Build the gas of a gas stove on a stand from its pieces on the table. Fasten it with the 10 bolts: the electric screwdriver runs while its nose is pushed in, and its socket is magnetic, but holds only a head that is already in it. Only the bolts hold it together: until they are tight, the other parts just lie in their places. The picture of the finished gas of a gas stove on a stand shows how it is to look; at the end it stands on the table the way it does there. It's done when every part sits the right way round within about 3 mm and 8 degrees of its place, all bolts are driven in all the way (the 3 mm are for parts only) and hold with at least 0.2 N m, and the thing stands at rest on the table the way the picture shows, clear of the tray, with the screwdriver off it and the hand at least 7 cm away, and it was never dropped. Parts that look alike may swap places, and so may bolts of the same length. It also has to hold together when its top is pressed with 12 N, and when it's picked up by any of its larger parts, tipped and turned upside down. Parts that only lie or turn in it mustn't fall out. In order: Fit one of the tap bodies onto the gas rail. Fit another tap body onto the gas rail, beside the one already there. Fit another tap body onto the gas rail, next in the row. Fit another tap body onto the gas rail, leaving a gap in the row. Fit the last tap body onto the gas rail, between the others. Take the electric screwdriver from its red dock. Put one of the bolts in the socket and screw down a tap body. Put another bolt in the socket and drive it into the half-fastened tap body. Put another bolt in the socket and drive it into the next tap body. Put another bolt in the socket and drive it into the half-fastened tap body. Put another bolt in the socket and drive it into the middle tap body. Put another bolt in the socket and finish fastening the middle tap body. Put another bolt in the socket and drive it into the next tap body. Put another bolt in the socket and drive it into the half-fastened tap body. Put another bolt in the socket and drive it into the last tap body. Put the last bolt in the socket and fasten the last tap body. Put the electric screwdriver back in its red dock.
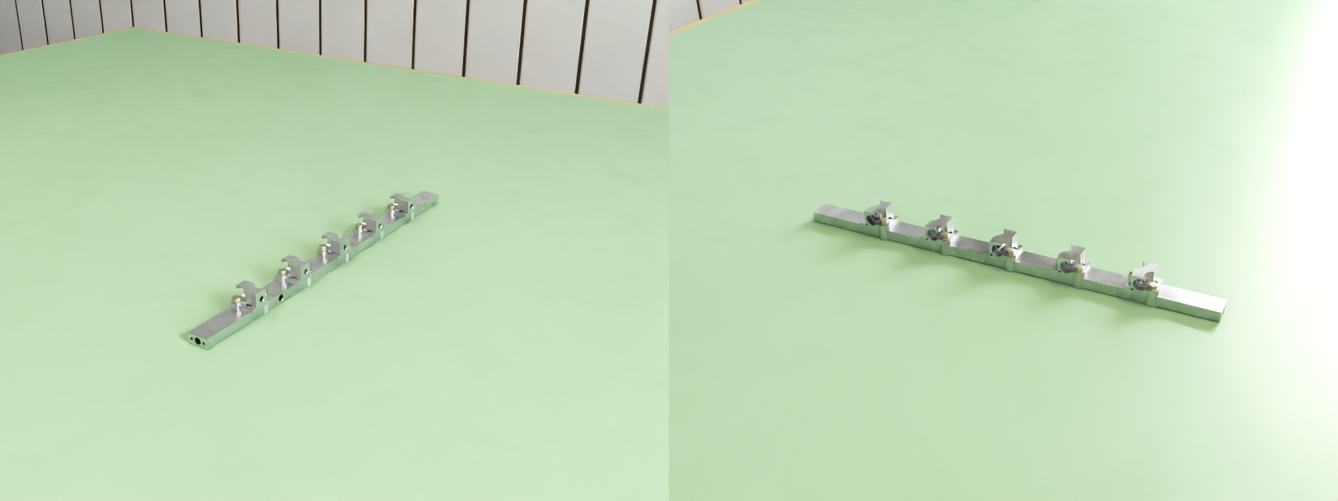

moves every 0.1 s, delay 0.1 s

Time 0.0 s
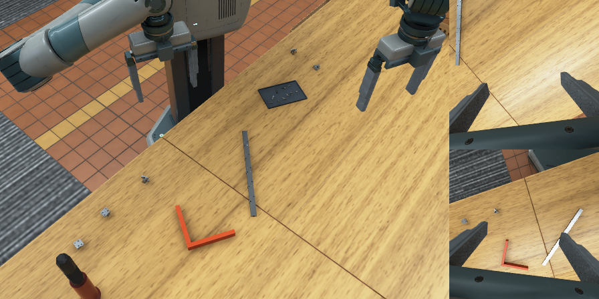C553 R464681431500600500592500540128e389652423 L593669415500600500592500540128e608632494

R500499501 L500499502
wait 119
B499498502
B498491506
B495481513
B493470521
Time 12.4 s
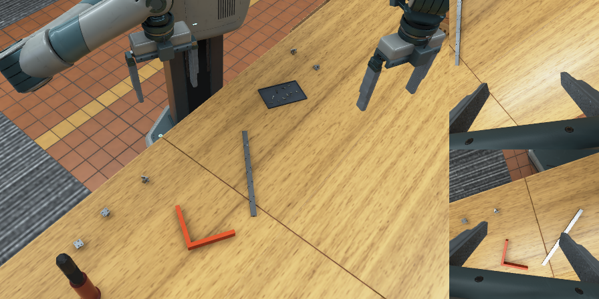C553 R464681431499600500591501541128e389652422 L593670416500600500591500541128e608632495

B491461527
B489453533
B487445538
B486439543
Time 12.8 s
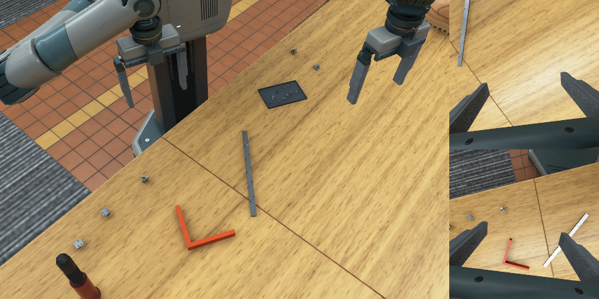C553 R457681427499600500587500549128e384652413 L587669423500600500587500549128e597632501

B486435546
B485432548
B485430549
B485430549
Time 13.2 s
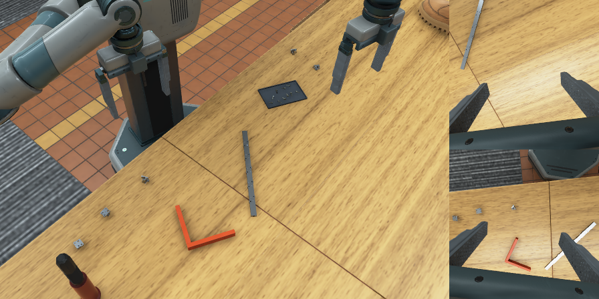C553 R448681419500600500580500560128e378652396 L577669433500600500580500560128e577632512

B485432548
B485436545
B486441542
B488448537
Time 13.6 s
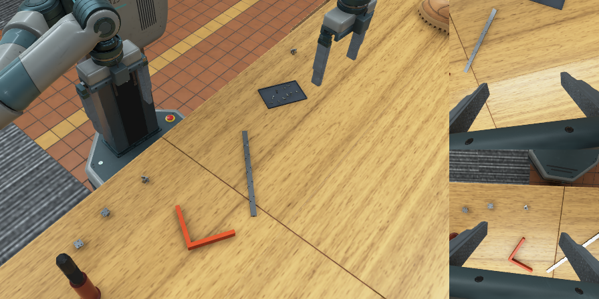C553 R439681410500600500571500570128e373652378 L565669441500600500571500570128e555632519

B490455532
B492464526
B493473519
B496484512
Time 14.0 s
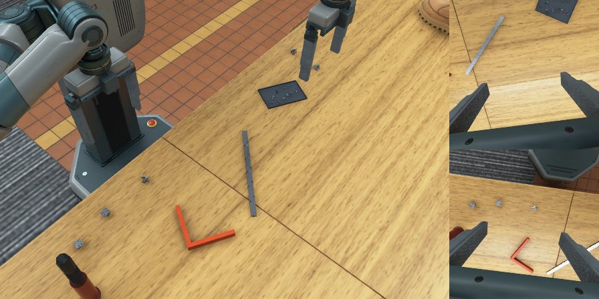C553 R435681404500600500565500576128e372652365 L558669445501600500565500576128e539632523

B498493505
hold
hold
L499499501
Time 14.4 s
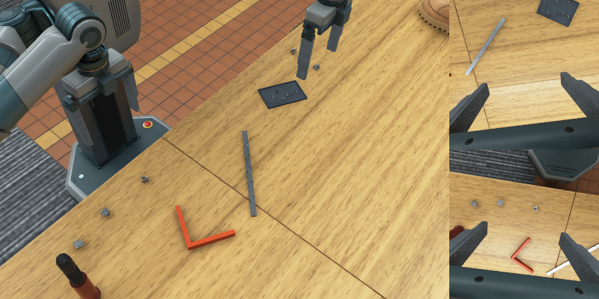C553 R435681403500600500564500577128e372652362 L557669447500600500564500577128e535632524

hold
hold
hold
R500499502
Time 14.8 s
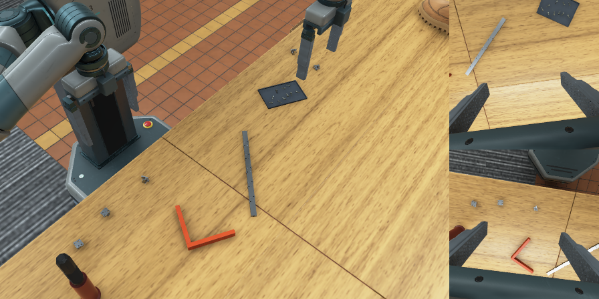C553 R434681403500600500564500577128e372652362 L557669446500600500564500577128e535632524

hold
hold
hold
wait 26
R500499501500500500491 L499499501500500500493
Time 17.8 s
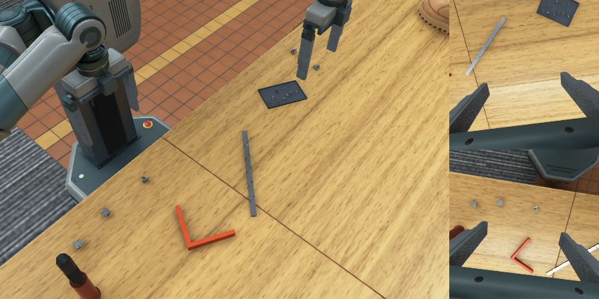C553 R435681403500600500564500577128e372652362 L557669446500600500564500577128e535632524

R500503502500503500500 L497502501500499499500
R501509503500506500471e497499500 L494507500500498498481e501500502
R502521505500513500500e492496500 L488518498500496495500e502498507
R505532507500520500467e489492501 L482530496500493493473e503499509
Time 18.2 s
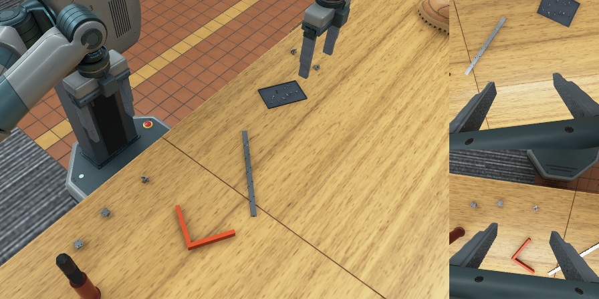C553 R435682403499600500566500575094e372652362 L556671446502600500563499578102e536632524

R507545510500529500500e489490501 L475543494500491491500
R509555512500535500475e495497500 L470553492499488489475
R509563514500540500500 L467559492499487487500
R509569515500542499495 L464561493498486487487
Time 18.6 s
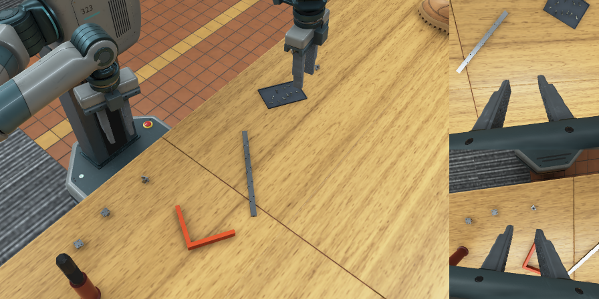C553 R437696406499600500585501552039e369649362 L549683444512599501554493584050e537633527

R509571517500543499500 L462563493498486486500
R509572518500543499500e516532498 L461563493497487486500
R509570518500542499500 L461563492497487486500
R509568517500540499500 L461562492496487486500
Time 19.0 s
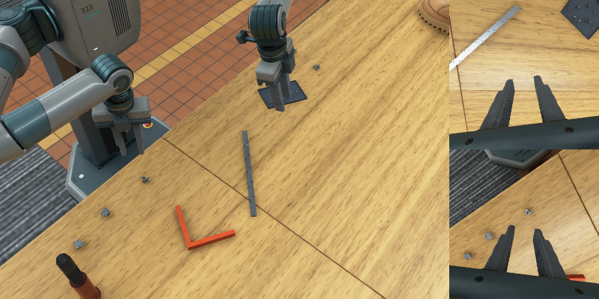C553 R440718410499600500600501510034e372656361 L538703441527596502540487591036e538638524

R507564515500534499500 L461563492495487487500
R506559511500527499500e512534502 L461562491495487487503
R503548508500518500500 L464557491495488487500
R501538505 L469551492495489488495
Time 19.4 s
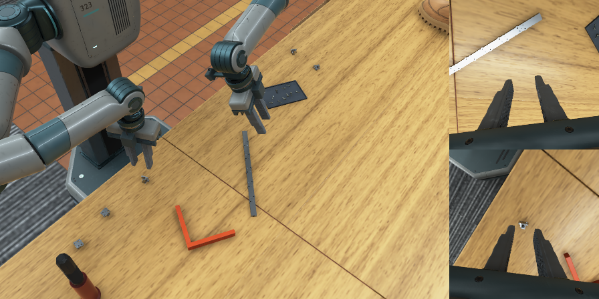C553 R443738414499600500597501474034e377667361 L526722438540592503525486596039e536645514

R500525504 L477539493496492490500
R499517503 L483529495497494493500
L490517497
L495509499
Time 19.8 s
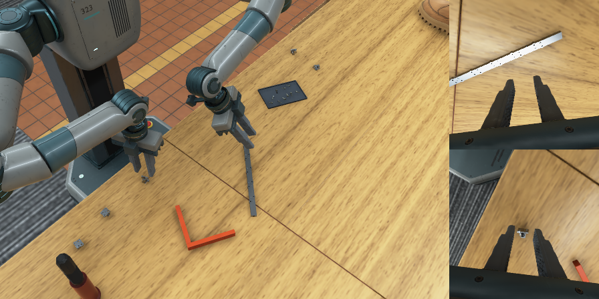C553 R443746415499600500595501469034e378673362 L519735435549587503515488598034e531654503

hold
L499501501499500500500
hold
hold
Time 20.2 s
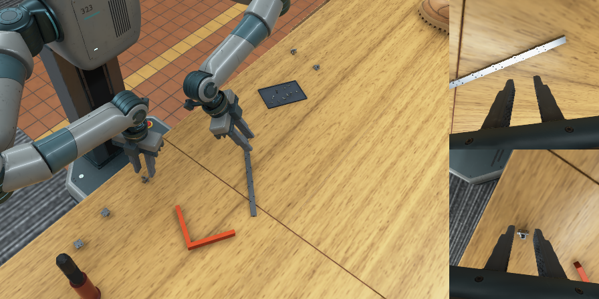C553 R442747415499600501595501469034e378674362 L518736435550587503514488598034e530656502

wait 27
R500500501
R500502501
R500505501
R500510502
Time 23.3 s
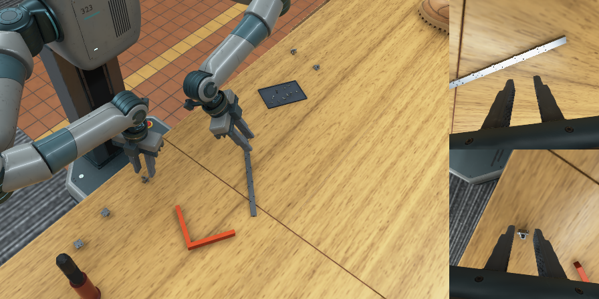C553 R443747415499600501595501469034e378674362 L518736435550587503514489598034e530656502

R499513503500499499500
R499514503
R499512504
R499508503
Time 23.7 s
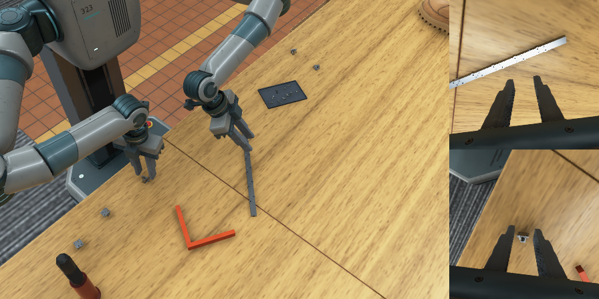C553 R442751416500600501595501469034e377676362 L518736435550587503514489598034e530656502

hold
hold
hold
R500499501500500500466
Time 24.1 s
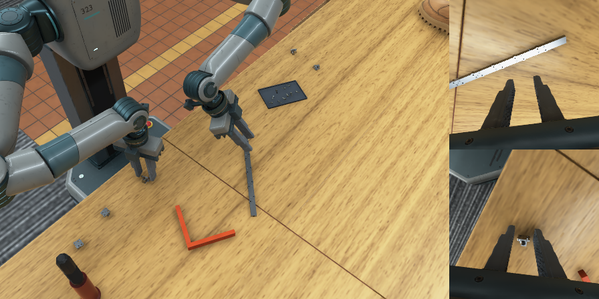C553 R442753416500600501595500470034e377677362 L518736435550587503514489598034e530656502

hold
hold
hold
hold
hold
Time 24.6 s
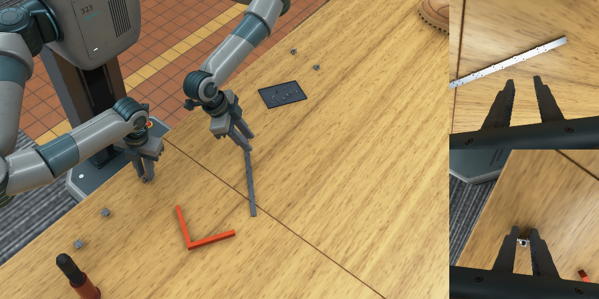C553 R442753416500600501595500470021e377677362 L518736435550587503514489598034e530656502

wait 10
R500497501 L499495502498500501500
R500493501 L497491502496500503500e504494508
R501486501 L495481502491499506500
R501479501e503487499 L493471502486499510500
R503472502501504501500 L491459502480499515500
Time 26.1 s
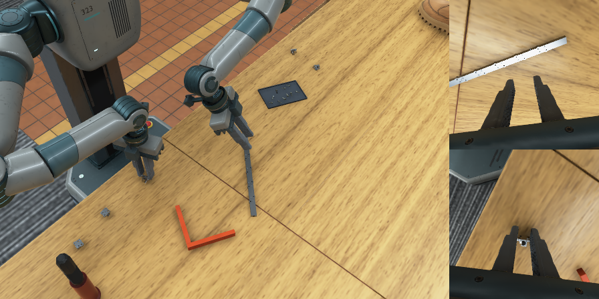C553 R442751416500600501595500470021e377677362 L517733435547588499514494599034e531654504

R507469503503509501500 L490449501476499519500
R514468504506518502500 L490443501474499522500
R521470505508527503500 L489440500473499524500
R527473506511536505500 L488439501474499526500
